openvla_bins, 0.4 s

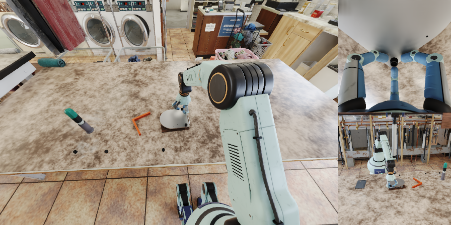R 88 -19 781, 0 62 78, -42 -71 57, 30, tips 0 -23 132, 20 11 132, -20 11 132. Base. Camera 639, 0 -62 -78

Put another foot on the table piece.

129 126 126 128 128 128 54 128 128 128 128 128 128 128 128 128 128 128 128
